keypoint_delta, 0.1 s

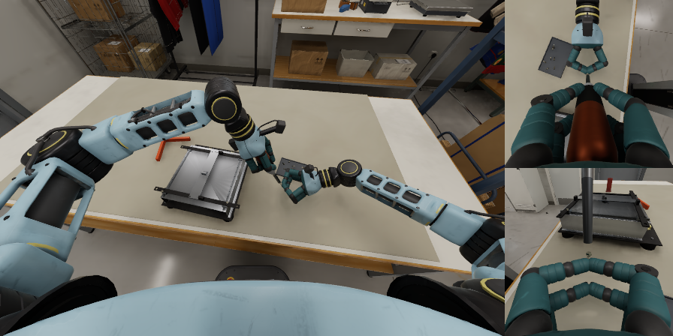R 101 533 283, -91 43 0, 0 0 100, 0, tips 19 -4 108, 19 4 109, -19 5 109, -19 -5 109. L 39 388 283, 43 90 -3, -1 -2 -100, 11, tips 19 14 130, 19 -13 130, -19 -4 129, -19 5 129. Base. Head 0 55. Camera 611, 0 82 57, 100 0 0

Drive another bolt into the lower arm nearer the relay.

R499499500500500500500500500t500505496i500492493m500491493r500509493 L500499500500500511500500489t497483492i509525486m510531476r501466471 B500500500
